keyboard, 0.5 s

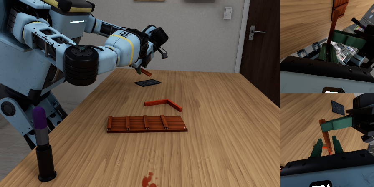R 9 247 1089, 10 71 70, 58 -61 54, 32. L -20 239 1121, -57 61 -55, -9 -71 -70, 8. Base. Camera 431, 0 32 95, 100 -1 0

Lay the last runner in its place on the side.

R> d1 f1 w1 q1 x31 L> x8
